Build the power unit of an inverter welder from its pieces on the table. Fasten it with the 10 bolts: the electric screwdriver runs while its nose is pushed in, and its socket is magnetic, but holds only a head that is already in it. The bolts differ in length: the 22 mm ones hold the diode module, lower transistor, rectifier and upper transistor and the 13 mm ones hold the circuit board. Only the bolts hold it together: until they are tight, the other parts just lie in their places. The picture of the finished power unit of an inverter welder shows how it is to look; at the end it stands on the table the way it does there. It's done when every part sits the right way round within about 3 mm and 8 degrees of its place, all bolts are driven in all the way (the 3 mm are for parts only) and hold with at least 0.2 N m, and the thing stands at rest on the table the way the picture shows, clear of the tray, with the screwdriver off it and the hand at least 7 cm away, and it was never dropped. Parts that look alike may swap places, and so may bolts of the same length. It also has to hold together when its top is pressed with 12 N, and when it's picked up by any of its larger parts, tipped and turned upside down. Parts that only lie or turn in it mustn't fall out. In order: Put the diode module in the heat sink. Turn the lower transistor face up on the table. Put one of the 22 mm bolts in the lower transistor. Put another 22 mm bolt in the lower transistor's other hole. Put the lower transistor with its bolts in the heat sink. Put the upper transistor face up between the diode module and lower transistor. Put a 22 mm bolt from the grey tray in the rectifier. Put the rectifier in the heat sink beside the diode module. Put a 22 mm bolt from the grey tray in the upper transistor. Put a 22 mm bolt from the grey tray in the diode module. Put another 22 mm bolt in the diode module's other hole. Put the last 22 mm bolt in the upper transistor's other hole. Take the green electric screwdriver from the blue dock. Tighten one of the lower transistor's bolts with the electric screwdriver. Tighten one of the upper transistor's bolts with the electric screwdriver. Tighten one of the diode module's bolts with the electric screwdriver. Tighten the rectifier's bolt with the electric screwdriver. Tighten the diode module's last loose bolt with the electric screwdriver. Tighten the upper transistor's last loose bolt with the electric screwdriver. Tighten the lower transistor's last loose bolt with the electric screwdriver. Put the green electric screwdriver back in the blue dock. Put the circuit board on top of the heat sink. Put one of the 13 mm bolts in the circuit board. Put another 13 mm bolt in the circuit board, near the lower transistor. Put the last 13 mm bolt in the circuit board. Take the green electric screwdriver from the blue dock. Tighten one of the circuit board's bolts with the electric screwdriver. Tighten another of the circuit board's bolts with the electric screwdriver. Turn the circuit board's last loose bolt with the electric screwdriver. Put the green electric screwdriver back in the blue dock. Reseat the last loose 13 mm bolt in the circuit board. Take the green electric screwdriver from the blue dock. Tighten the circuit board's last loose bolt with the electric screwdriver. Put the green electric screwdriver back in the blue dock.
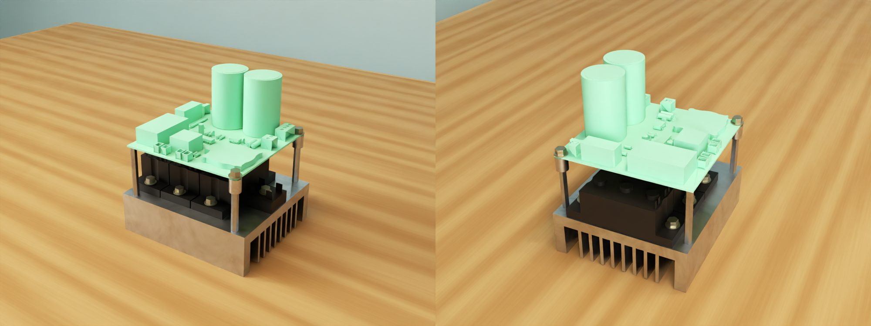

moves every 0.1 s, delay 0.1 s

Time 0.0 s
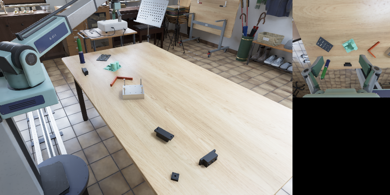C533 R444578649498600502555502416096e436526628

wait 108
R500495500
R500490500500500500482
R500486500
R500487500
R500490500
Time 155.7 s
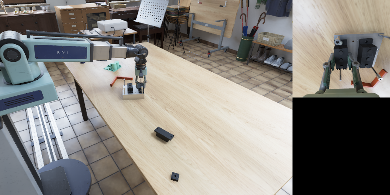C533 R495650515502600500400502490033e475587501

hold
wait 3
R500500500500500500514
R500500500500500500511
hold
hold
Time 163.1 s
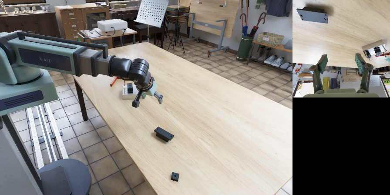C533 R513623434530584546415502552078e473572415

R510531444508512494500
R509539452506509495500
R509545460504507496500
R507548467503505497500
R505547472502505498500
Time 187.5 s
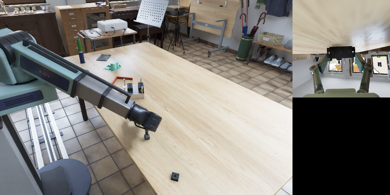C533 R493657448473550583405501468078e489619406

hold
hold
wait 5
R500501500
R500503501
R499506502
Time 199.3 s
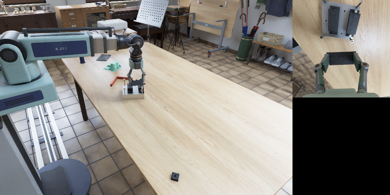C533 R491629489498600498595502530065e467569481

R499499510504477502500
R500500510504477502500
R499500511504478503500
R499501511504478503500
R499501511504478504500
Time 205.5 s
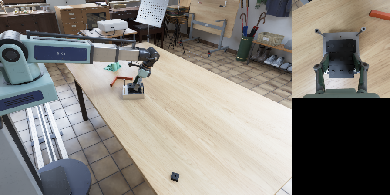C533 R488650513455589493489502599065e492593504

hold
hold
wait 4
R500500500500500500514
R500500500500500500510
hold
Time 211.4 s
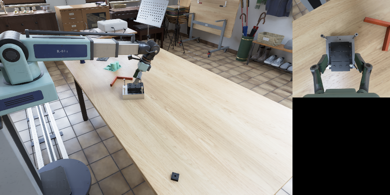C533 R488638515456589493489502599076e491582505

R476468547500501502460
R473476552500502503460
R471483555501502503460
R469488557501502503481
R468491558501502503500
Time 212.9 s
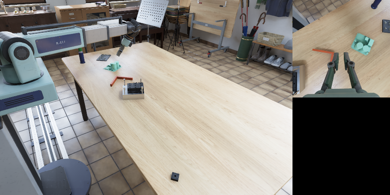C533 R454622585446584500497498600015e468571563

R473503556502503503500
R471503557502502503500
R470501558501503503500
R470500559501503503500
R470499560502503503500
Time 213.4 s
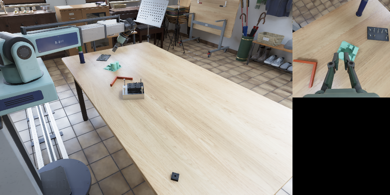C533 R442623609442581504501496600015e461573584

R470499560502502503500
R470499560502502504500
R469499559502502504500
R470500559502503503500
R471501559502503503500
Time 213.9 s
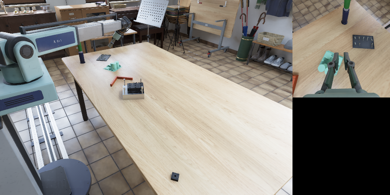C533 R430622634439579507504494600015e453575606

R472504558502503503500
R472507557502502503500
R471511556502502503500
R472517556502502503500
R473525554
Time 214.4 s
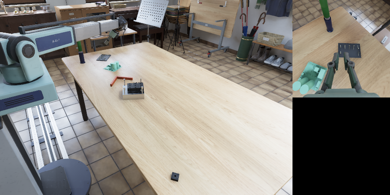C533 R418624659436576511508492599015e445578627

R474533551501502502500
R476540545
R480548538501502501500
R484551533
R487551529
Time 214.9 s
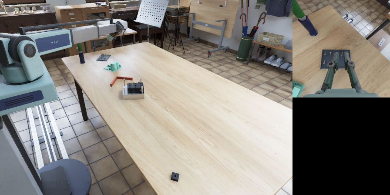C533 R407638679434574513510491599015e437591646

R490544524
R494536515
R497524508
R499513503
hold
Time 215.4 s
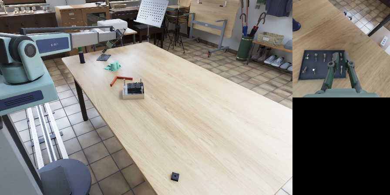C533 R403656688434574514511491599015e434608655

R500501500
hold
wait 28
R499502500500500501500
R498504501499499501500
R498506501
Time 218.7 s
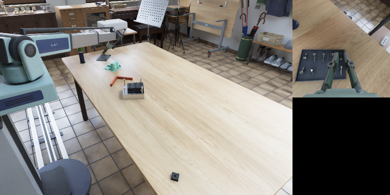C533 R403657689434574514511491599015e434609655

R499506501
R499506500
R500506500
R500506500
R500505500
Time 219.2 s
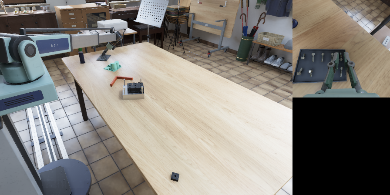C533 R403660689433573513510491599015e433611656

R500504500
hold
R500501500
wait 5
R500500500500500501493
hold
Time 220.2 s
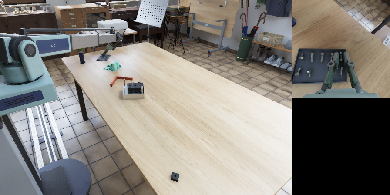C533 R403661689433573513510491599015e433613656

hold
hold
hold
hold
R500500500500500499496
R500500500500500499504
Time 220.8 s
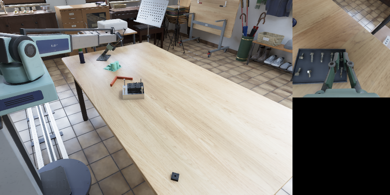C533 R403661689433573513510491599011e434613656

hold
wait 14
R500499500
R500490499
R500477498
R503462491
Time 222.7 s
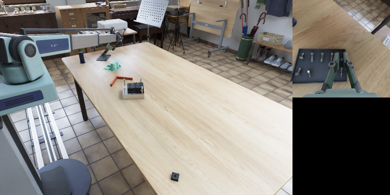C533 R403661689433573513510491599011e434612656

R507451484
R510448476
R512448472
R515454466500501499500
R517460460499503497500
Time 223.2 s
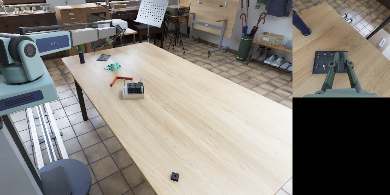C533 R405642682433573513510491599011e435595649

R519469451499504496500
R519475445498505494500
R522483441498505493500
R524489439498506493500
R526493440498506493500
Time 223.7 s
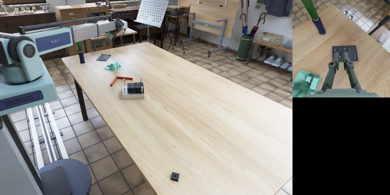C533 R413628662439578516516492598011e439581628

R527493441498506492500
R527494442497506492500
R526496442497506492500
R525500441497507492500
R523502440497507491500
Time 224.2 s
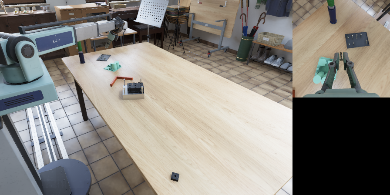C533 R424625637449584518524493597011e442575602

R523503439497507491500
R524503438496506492500
R527502438496506492500
R528500438496506492500
R526500439496507492500
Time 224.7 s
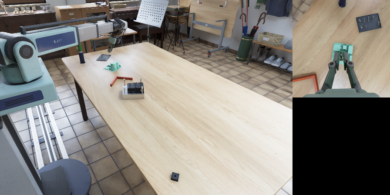C533 R434626611462590519532494594011e443572577

R522500439496507492500
R521500440496507492500
R522500440496506492500
R524499441495506492500
R525499441495506492500
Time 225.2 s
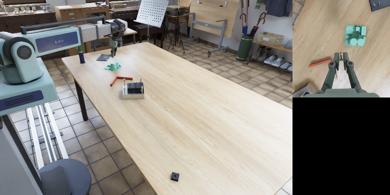C533 R444626585474595517541495591011e444570553

R525498440495506492500
R524498438495507493500
R525499438495507493500
R525501438495507493500
R525502439494506492500
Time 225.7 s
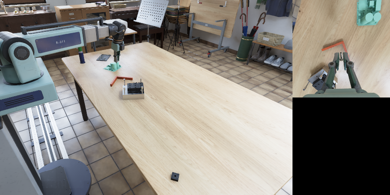C533 R455625559485598513549496587011e445567532

R524502440494506492500
R524502441494506493500
R525502441494506493500
R525501441494506493500
R524500442494506493500
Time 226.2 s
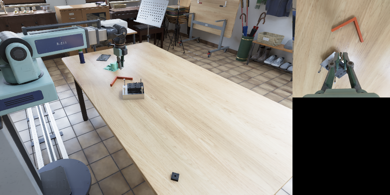C533 R465626533496600506556497583011e447567512

R525500442494507493500
R527500442494507493500
R528501441494507493500
R527501440493506493500
R526501439493506494500
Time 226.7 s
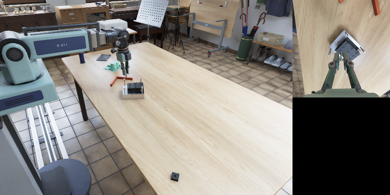C533 R476626508506600498564498577011e450567495

R525501438493506494500
R525500438493506494500
R525500438493506494500
R525500439493506494500
R525500440493506494500
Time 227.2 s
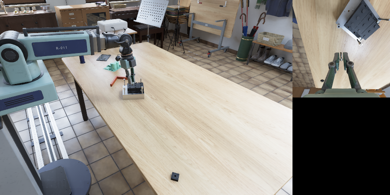C533 R486626482514598488570499571011e454568478

R524500441493506494500
R524499441492506494500
R523499441492507494500
R523498441492507494500
R523498440492506494500
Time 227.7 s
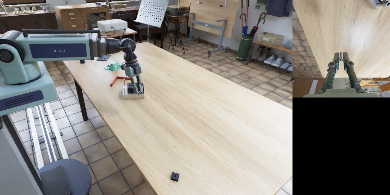C533 R496626457520595476576500565011e458569463

R523498439492506495500
R523499439492506495500
R524499440492506495500
R524499439492506495500
R524499439492506495500
